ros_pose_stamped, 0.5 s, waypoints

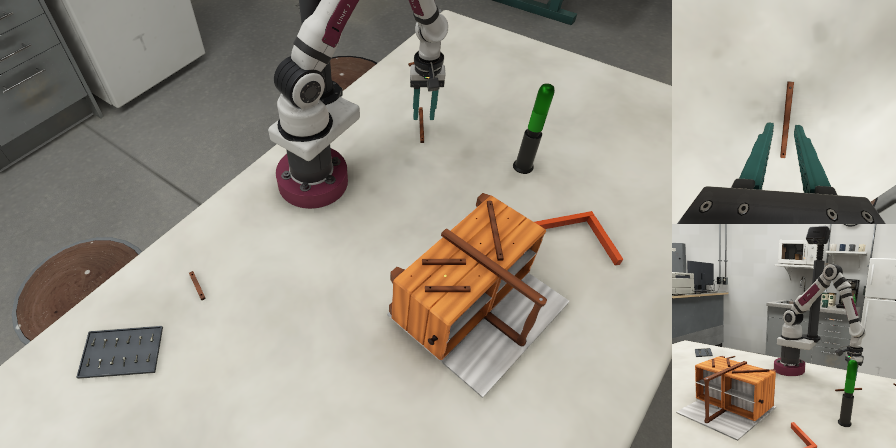R 98 329 36, 0 0 -100, -81 -58 0, 30. Camera 645 -603 921, -44 45 -78, 77 64 -6
pose: {position: {x: 0.0978, y: 0.3289, z: 0.0359}, orientation: {x: -0.889, y: 0.458, z: 0.000, w: 0.001}}
gripper: {position: 0.0298}

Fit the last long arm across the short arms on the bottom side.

pose: {position: {x: 0.0962, y: 0.3278, z: 0.0300}, orientation: {x: -0.891, y: 0.454, z: 0.000, w: 0.000}}
